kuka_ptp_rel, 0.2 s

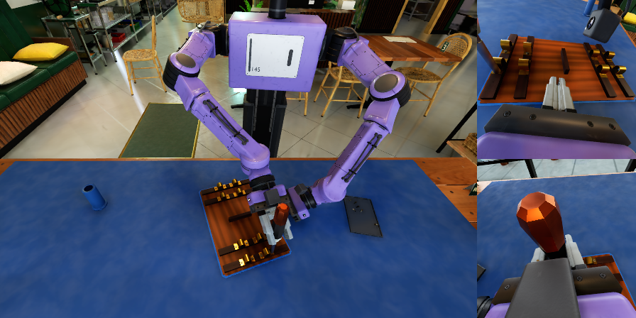R joints 89 11 61 71 13 33 -95, 706 31 122, 79 36 -50, 42 -91 1, 35. L joints 85 22 44 70 52 -36 52, 579 13 21, 23 -86 -46, -97 -26 0, 5. Torso joints 745. Base. Camera 989 -58 634, -74 -5 -68, -9 100 2

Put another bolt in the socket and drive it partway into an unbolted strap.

R: PTP_REL {A1 0.51, A2 0.10, A3 -0.11, A4 0.41, A5 0.47, A6 0.14, A7 -0.20}
R: GRIP(26.1)
L: PTP_REL {A1 0.01, A2 0.03, A3 0.01, A4 0.05, A5 0.00, A6 0.02, A7 -0.04}
L: GRIP(7.3)
